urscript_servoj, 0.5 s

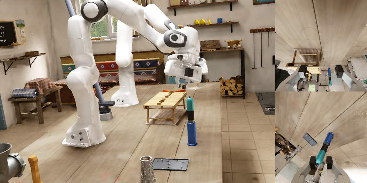R joints 3 2 11 127 -20 69 -109, 534 -302 259, -18 -37 -91, 70 60 -38, 22. L joints -9 6 6 138 35 45 -126, 531 337 164, -5 -42 -91, 99 -11 0, 60. Camera 720 -1784 579, -26 94 -22, 97 24 -9
servoj([0.0485, 0.0286, 0.1890, 2.2090, -0.3508, 1.2014, -1.8991]) # right
rq_move(184) # right
servoj([-0.1559, 0.1094, 0.0988, 2.4149, 0.6065, 0.7912, -2.2053]) # left
rq_move(63) # left

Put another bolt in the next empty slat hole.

servoj([-0.0542, -0.0422, 0.0837, 2.3379, -0.6175, 1.0193, -1.7074]) # right
